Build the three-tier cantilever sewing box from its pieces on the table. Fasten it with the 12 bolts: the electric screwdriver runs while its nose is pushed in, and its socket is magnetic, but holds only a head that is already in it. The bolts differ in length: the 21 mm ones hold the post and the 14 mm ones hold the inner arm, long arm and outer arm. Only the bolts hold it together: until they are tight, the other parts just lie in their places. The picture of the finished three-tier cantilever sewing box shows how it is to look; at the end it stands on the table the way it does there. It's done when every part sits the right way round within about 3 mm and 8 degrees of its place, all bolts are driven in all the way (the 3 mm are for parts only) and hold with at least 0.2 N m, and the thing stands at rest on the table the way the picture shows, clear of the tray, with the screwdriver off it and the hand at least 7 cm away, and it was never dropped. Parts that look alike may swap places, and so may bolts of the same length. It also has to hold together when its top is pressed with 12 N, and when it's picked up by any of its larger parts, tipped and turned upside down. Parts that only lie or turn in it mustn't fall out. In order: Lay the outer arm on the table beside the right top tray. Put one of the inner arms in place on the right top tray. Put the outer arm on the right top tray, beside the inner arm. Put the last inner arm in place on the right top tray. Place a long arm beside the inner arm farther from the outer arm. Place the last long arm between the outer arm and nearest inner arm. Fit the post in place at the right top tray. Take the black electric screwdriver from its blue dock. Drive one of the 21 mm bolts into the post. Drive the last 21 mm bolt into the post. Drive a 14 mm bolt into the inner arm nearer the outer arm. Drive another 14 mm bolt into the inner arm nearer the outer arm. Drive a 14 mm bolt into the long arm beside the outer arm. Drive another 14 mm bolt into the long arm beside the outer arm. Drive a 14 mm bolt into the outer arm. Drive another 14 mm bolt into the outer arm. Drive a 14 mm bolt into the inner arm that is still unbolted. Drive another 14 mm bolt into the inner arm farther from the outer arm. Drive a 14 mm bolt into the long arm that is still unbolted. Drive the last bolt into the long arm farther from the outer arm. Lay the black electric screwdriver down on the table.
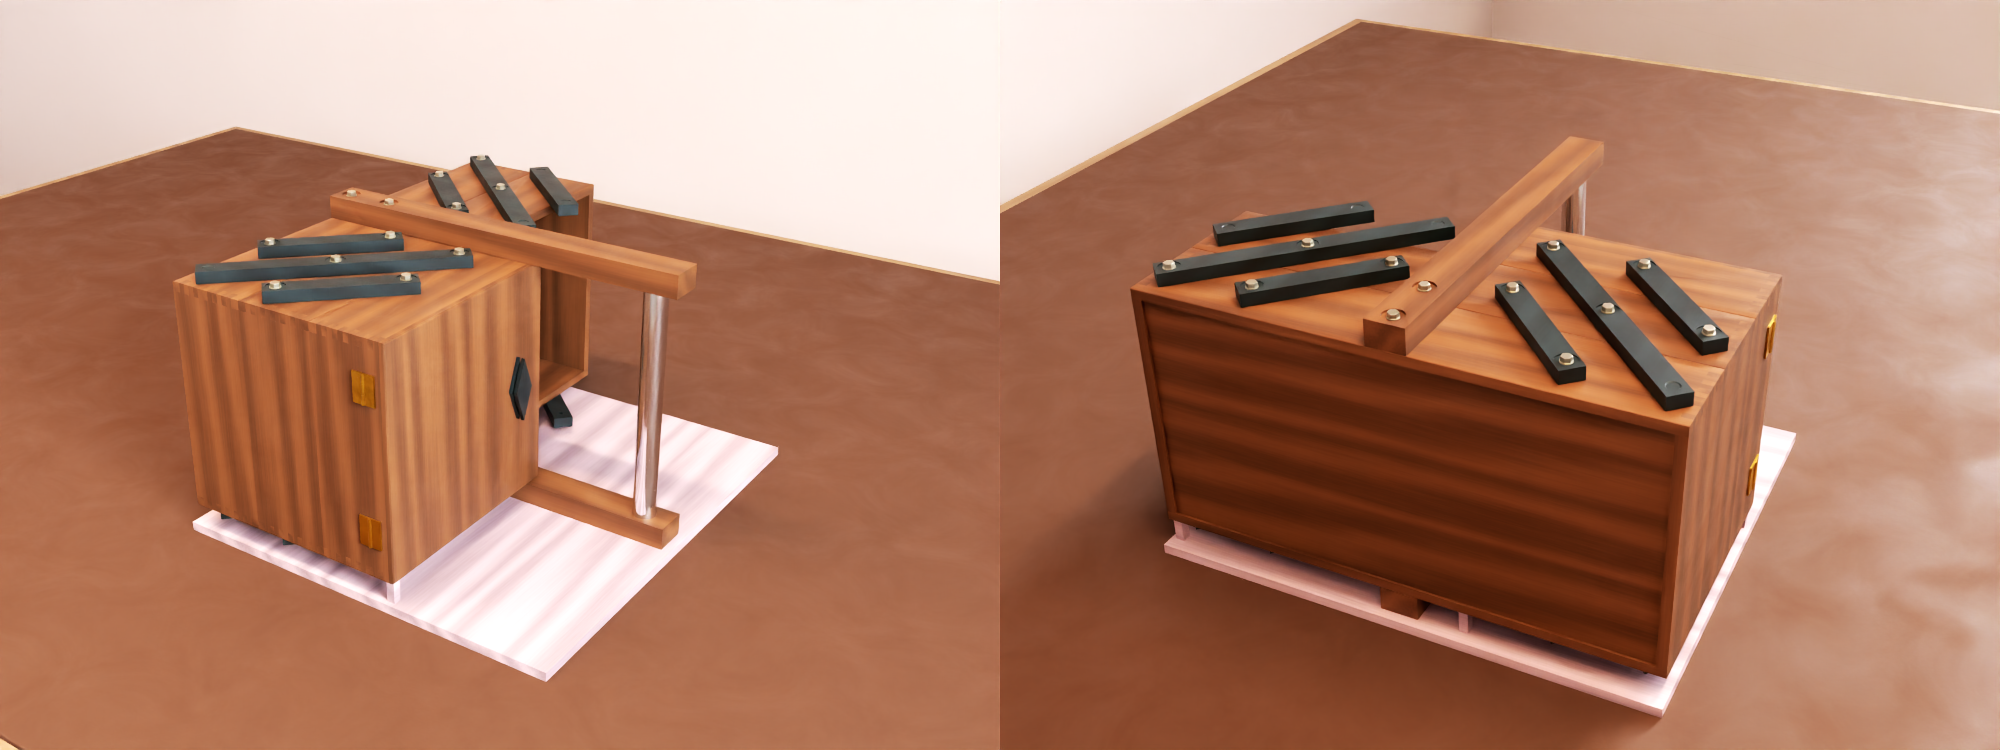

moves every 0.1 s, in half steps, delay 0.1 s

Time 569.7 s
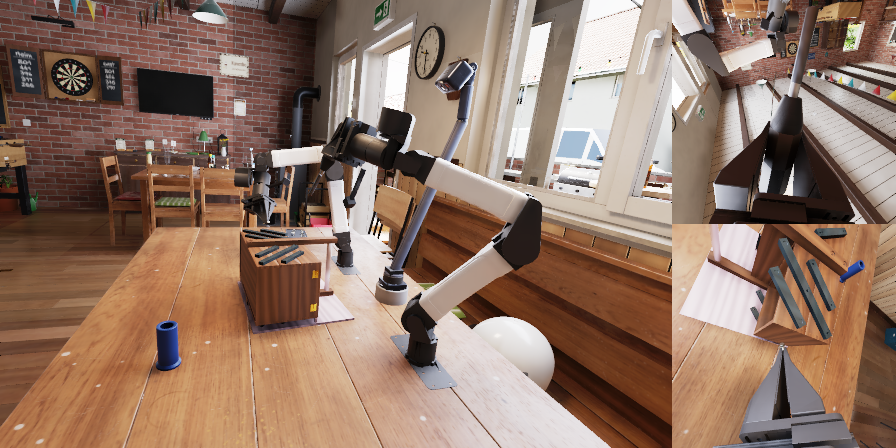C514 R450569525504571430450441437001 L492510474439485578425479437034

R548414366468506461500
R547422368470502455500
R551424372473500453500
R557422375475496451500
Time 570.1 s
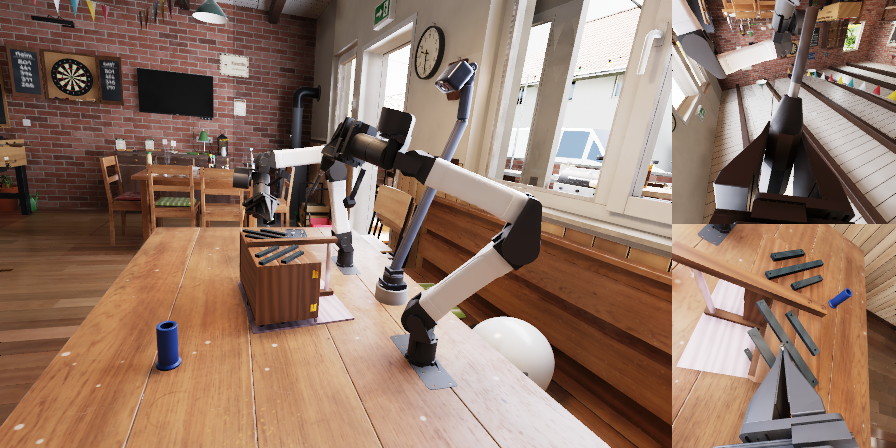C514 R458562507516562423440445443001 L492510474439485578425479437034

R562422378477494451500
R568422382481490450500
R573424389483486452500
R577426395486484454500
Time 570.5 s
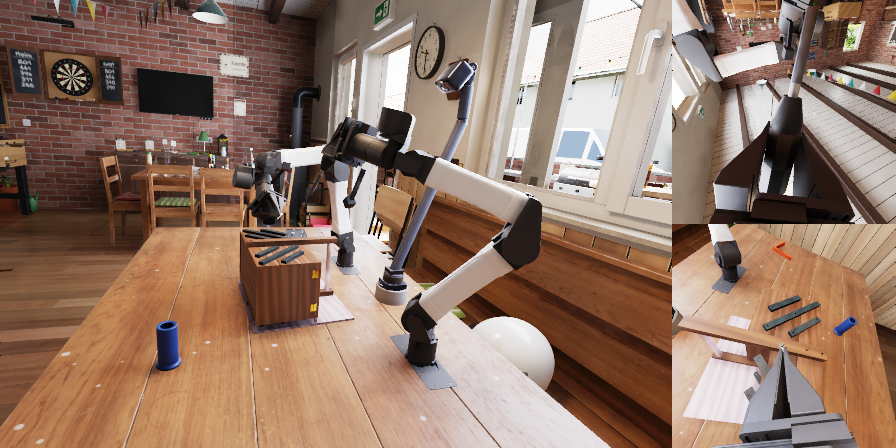C514 R469554491532551420432453443001 L492510474439485578425479437034

R571428411488484461500
R564432426491486469500
R549430453494492481500
R539430476497496492500
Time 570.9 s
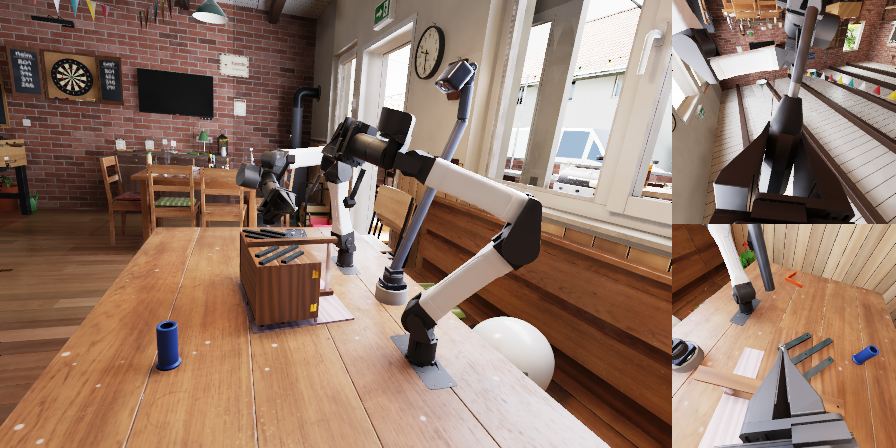C514 R480546479546542422431461439001 L492510474439485578425479437034

R529436489498500498500
R522444496496500502500
R520454502
hold
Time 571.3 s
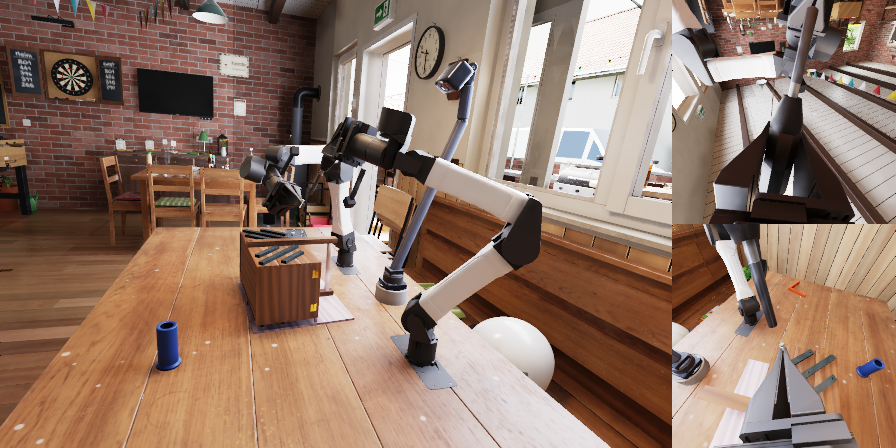C514 R483540476548540422431462438001 L492510474439485578425479437034

hold
hold
hold
hold
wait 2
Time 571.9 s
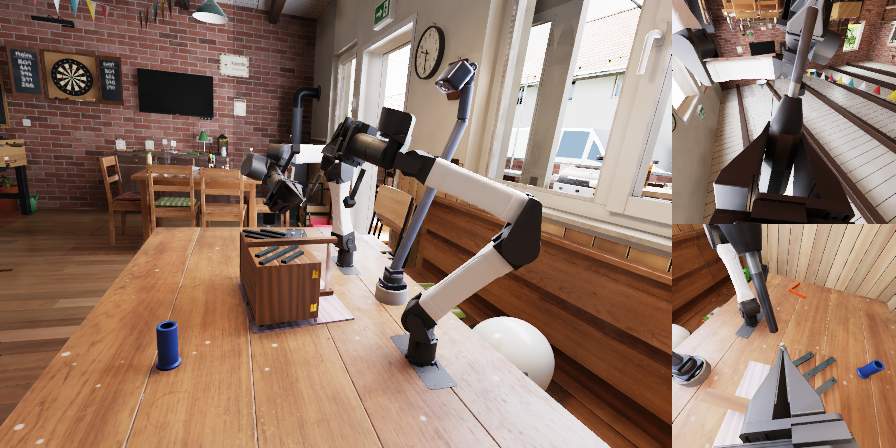C514 R484539476548540422431462438001 L492510474439485578425479437034

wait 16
L521410494
R516478502496498500500 L525416492511500533500
R520484498494494497500 L529420491511500531500
R524484496494492495500 L533420489
R528484497492490495500 L535420489
R530482497492488495500 L535418489
R530482497 L533420491511500531500
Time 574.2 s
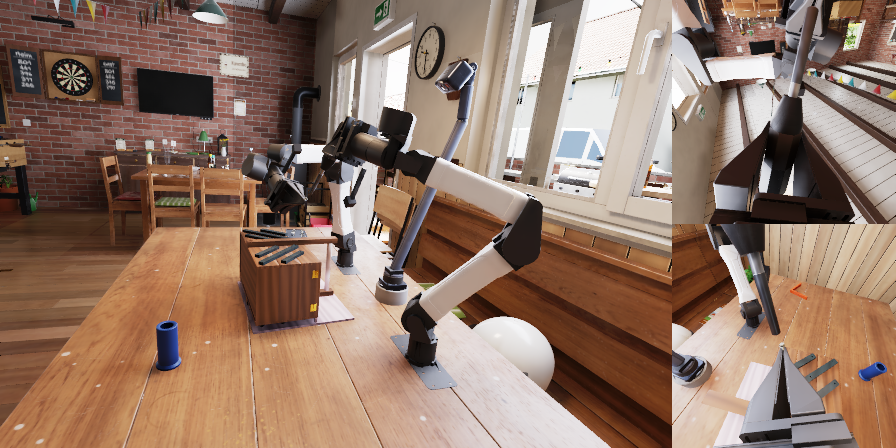C514 R486539476549540423432462437001 L493509474439484578425478437034

R526484499 L529424493511500529500
hold
hold
hold
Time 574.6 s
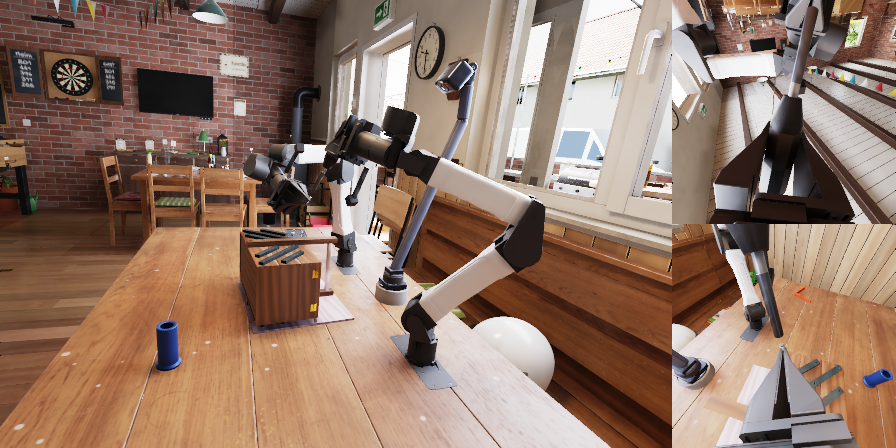C514 R488538475552539424433462436001 L494508474440483578425478437034

hold
hold
hold
hold
hold
hold
hold
R512488503
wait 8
R512484503495496493500 L517432492509498527500
R510478503495498489500 L507438495510498523500
R510474505495498487500 L503442494508498523500
R510474505495498485500 L502442496
R511472507493496487500 L500448496508498519500
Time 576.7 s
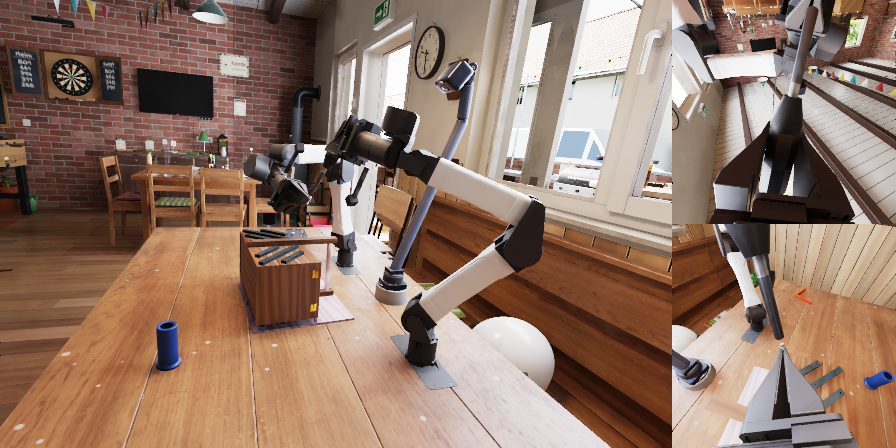C514 R488538475553537423432464436001 L493508474439483578425478437034

R513468507491494489500 L498456498506498517500
R515466508489494491500 L498460496507498515500
R517466508 L498464496507498513500
R517466508491494493500 L498466496
